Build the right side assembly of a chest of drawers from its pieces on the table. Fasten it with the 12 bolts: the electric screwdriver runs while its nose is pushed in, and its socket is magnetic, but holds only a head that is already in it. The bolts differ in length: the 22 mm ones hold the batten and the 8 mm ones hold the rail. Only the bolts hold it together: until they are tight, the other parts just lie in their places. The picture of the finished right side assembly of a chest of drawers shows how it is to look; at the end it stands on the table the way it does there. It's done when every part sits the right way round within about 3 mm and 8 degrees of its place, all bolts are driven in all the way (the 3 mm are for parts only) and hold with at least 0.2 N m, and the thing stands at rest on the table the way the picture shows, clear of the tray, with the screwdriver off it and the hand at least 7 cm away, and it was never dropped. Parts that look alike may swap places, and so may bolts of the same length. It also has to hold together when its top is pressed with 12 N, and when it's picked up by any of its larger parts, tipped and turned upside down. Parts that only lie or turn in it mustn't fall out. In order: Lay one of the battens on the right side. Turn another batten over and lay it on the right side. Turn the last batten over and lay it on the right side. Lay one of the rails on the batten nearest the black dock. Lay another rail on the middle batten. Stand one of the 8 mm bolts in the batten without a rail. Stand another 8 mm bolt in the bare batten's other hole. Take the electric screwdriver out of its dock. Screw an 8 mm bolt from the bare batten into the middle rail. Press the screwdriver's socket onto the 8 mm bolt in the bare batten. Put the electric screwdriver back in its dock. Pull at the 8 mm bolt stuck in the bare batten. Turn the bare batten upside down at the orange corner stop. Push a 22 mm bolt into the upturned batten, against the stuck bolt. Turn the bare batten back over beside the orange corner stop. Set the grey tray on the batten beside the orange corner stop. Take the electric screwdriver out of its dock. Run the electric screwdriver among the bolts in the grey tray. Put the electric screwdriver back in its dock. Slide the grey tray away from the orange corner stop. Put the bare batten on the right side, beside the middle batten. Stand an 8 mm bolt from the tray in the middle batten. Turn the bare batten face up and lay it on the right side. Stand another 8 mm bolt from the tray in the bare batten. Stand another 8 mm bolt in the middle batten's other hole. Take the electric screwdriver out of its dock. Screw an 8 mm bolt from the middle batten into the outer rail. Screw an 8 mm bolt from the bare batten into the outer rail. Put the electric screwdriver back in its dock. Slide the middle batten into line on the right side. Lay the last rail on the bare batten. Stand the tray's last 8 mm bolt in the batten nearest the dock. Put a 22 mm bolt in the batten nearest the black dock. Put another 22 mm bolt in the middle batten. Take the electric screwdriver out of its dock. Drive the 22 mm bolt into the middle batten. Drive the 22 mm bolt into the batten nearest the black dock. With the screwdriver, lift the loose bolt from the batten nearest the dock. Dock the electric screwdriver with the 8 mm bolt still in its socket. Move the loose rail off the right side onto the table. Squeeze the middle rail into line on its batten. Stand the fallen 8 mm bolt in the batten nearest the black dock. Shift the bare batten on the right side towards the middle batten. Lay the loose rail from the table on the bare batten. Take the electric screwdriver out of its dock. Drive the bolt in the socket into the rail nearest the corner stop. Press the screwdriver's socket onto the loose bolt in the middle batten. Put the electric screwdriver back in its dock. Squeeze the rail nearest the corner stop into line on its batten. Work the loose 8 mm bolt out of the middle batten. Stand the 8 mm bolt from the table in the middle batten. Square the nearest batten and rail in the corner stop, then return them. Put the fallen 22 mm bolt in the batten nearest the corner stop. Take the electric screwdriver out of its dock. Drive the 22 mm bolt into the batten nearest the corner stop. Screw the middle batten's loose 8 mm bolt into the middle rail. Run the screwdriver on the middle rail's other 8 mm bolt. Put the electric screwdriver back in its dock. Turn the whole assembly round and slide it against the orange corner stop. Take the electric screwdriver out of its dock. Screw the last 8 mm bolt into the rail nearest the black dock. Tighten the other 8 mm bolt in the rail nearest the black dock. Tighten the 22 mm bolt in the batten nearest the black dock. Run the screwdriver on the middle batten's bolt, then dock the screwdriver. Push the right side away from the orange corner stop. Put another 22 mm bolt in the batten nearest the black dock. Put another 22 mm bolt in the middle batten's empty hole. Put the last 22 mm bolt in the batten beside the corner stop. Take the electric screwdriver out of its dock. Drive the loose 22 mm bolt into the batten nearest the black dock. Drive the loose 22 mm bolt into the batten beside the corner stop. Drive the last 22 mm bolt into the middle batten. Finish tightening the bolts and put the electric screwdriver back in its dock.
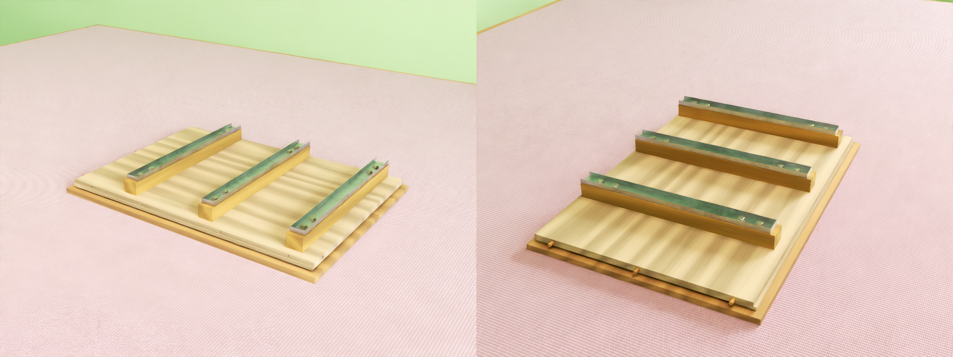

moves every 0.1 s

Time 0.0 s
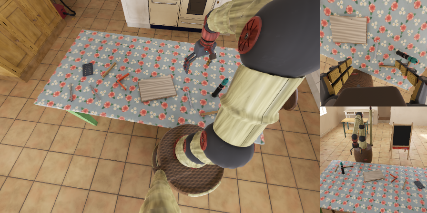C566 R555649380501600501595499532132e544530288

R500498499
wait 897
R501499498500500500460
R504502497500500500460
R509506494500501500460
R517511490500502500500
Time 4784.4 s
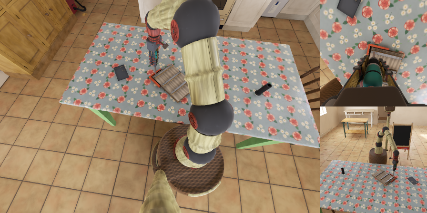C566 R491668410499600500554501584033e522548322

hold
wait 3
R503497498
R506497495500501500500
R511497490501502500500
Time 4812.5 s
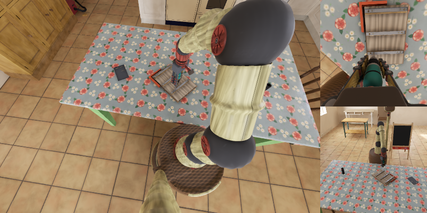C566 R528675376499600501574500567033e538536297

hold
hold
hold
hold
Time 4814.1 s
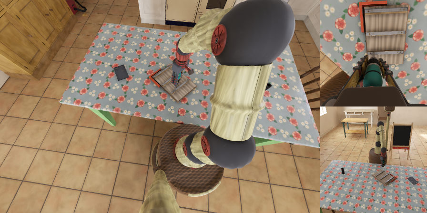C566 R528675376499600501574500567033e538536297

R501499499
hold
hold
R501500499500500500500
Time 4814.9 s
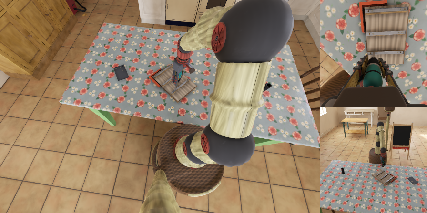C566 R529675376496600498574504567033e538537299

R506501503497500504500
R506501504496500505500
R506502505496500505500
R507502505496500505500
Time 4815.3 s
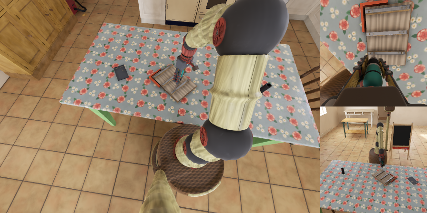C566 R531675379489599491573514566033e540538304

R508502505495500505500
R509502505495501506500
R509502505495501506500
R509503505495500506500
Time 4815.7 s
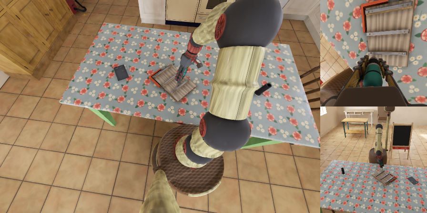C566 R535675381481597484572525564033e544542311

R509504505495500506500
R508504505495500505500
R507504505495500505500
R507504504496500504500
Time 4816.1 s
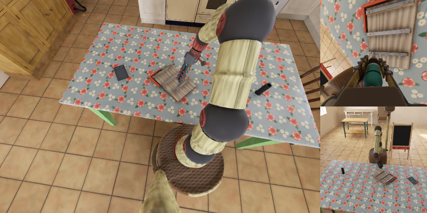C566 R538677384470592474568540561033e548546320

R506504503497500503500
R505503502497500503500
R504503501498500502500
R503503500499500500500
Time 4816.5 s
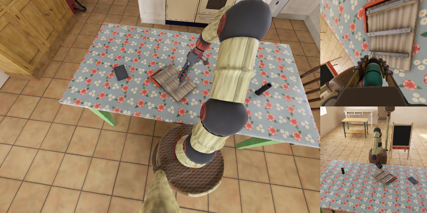C566 R540678385465589470566546559033e551550325

R502502500
R502501500
R503501500
R503501500
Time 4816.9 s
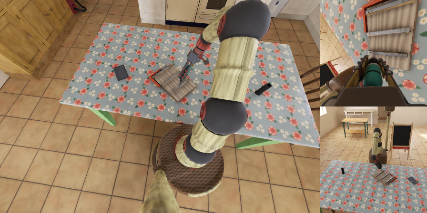C566 R541678386464588469566547559033e552551327

R504500501
R504499501
R503497500
R501493500
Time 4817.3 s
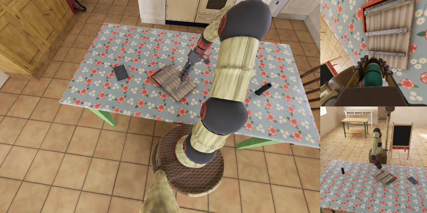C566 R542678387465589470566546559033e552551327

R501489500
R501486500
R501488499
R500492499
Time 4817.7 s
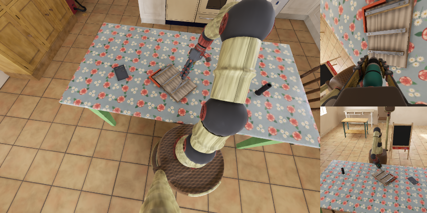C566 R543674387466589470567545559033e552550325

hold
hold
hold
hold
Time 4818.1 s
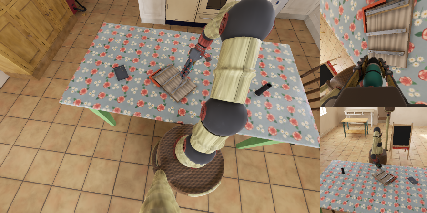C566 R543674387466589470566545559033e552550325

hold
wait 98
R500495500
R501494501501500498500
R503491504504500495500
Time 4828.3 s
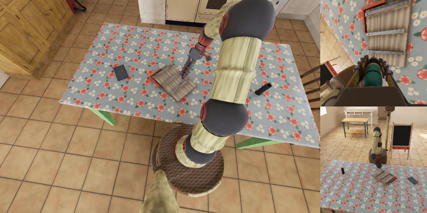C566 R543673388468590471567543560033e552549324

R506490507507500493500
R509489511510500489500
R511491514512500486500
R511494515513500485500
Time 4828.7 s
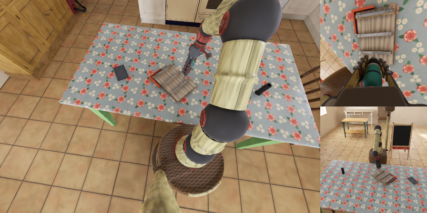C566 R547670394483597485573522565033e549545318

R511497513513500486500
R509500511511500488500
R506502507508500491500
R503503504505500495500
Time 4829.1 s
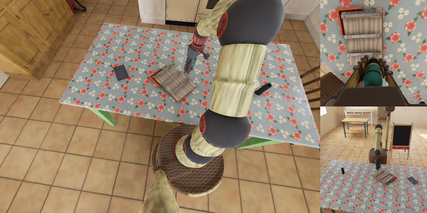C566 R551671398498600499575502567033e546542313

R501502501
R501501499
R500500498
hold
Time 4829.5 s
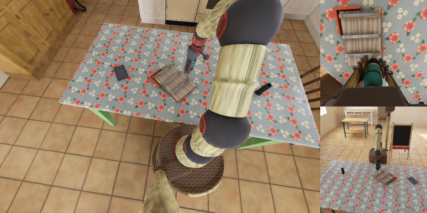C566 R551672398499600500575501566033e545542313

hold
R500497499
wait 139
R500498498
R501498497
hold
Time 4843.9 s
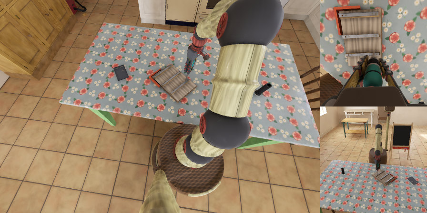C566 R551673398499600500575501566033e546542313

R502497497
R502497496500500499500
R502497496
R501497497
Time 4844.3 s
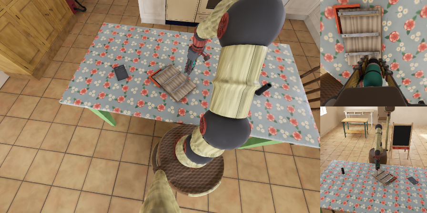C566 R552673397499600500575500566033e546542312

hold
R500497498
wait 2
R500498499
hold
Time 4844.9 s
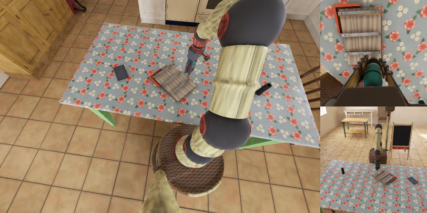C566 R552673397499600500575500566033e546542312

hold
hold
R500498498
R500499498
R500500499
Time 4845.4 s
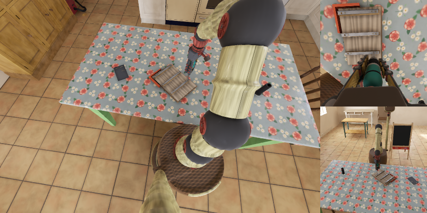C566 R553673397499600500575500566033e546542312

R500500499
R500500499
hold
R500497499
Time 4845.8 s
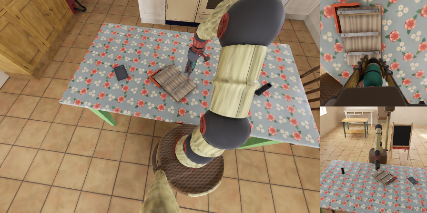C566 R553674397499600500575500566033e546542312

hold
hold
hold
R499497498
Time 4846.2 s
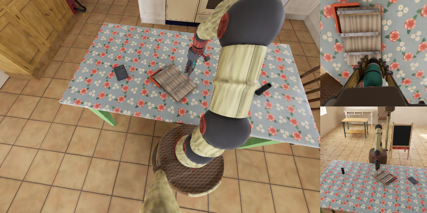C566 R553674397499600500575500566033e546542312

hold
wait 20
R500497499
R500496499
hold
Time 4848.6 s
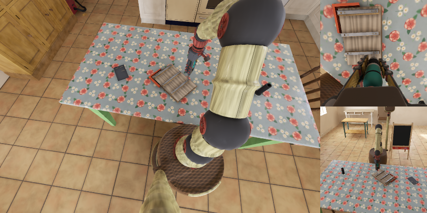C566 R553673397499600500575500566033e546542312

R499496499
hold
R498497500
R499498500
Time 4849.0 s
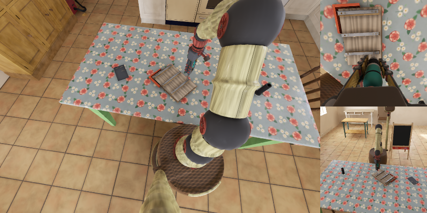C566 R552673397499600500575500566033e546542312

R499499499
R500500498
R500500498
hold
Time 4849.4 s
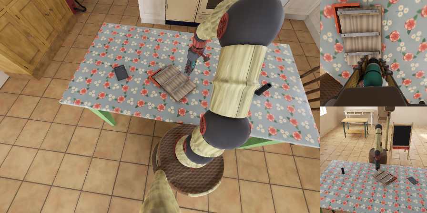C566 R552674397499600500575500566033e546542312

R500497499
hold
R499497499
hold
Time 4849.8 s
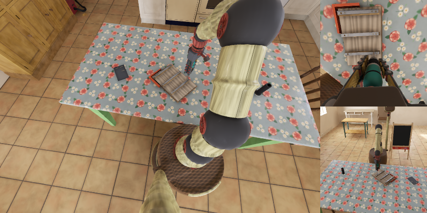C566 R552674397499600500575500566033e546542312

hold
hold
hold
hold
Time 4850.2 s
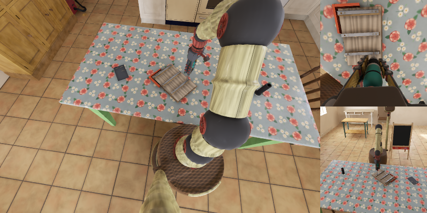C566 R552674397499600500575500566033e546542312

hold
hold
hold
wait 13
R500499498
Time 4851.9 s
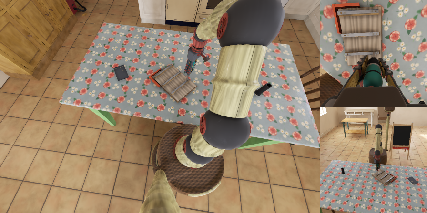C566 R552674397499600500575500566033e546542312

R501501498
R501502498
R500503498
R500504498
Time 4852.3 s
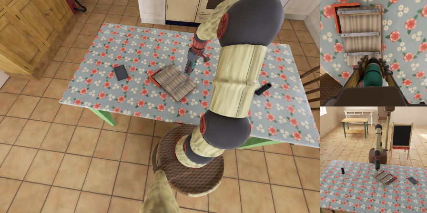C566 R552675397499600501575500566033e546543313

hold
hold
hold
R500502498
